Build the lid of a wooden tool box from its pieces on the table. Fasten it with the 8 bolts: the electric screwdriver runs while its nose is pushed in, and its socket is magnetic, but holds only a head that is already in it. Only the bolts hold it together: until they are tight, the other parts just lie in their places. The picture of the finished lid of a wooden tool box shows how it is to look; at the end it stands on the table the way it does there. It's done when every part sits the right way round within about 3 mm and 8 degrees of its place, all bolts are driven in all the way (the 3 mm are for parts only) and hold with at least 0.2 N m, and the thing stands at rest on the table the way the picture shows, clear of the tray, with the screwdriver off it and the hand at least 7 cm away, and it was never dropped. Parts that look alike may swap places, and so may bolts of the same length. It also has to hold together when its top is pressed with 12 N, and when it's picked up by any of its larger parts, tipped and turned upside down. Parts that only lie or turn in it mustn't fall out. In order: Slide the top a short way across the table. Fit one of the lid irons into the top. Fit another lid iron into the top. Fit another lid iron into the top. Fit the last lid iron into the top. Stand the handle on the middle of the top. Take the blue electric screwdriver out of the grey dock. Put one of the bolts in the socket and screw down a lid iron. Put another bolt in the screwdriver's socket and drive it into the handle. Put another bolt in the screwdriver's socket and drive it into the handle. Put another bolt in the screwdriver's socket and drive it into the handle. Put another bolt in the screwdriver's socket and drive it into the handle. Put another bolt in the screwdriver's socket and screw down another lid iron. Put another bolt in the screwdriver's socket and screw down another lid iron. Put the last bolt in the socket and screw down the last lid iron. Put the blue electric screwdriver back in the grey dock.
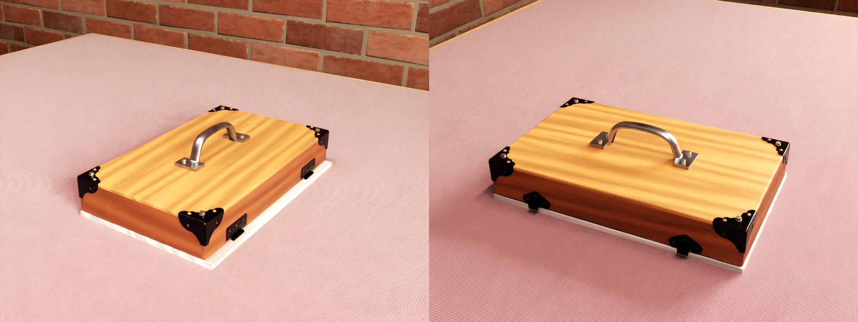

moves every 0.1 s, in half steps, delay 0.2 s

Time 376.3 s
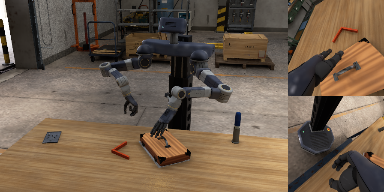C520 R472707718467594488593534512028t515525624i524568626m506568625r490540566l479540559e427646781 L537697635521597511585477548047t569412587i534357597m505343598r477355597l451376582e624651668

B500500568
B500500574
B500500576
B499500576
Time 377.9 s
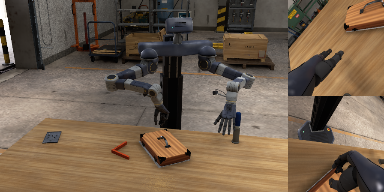C520 R521707681480594471569535563028t515525624i524568626m506568625r490540566l479540559e446646707 L621697650511597521541477588047t569412587i534357597m505343598r477355597l451376582e672651725

hold
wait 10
L503498503502498504500
L509496502502496510500
L514494502505494515500
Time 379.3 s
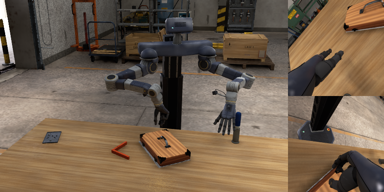C520 R521707681480594471569534563028t515525624i524568626m506568625r490540566l479540559e446646708 L621697650510597521541477588047t569412587i534357597m505343598r477355597l451376582e672651726

L518492500507492519500
L521492500507490525500
L523492502507488528500
L526492501507488531500
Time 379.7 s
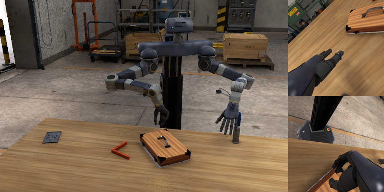C520 R521707681480594471569534563028t515525624i524568626m506568625r490540566l479540559e446646708 L624696650497597525540478589047t569412587i534357597m505343598r477355597l451376582e673654729

L528492501508488534500
L527492503506488532500
L527492503506486532500e499516516
L527492503506486532500
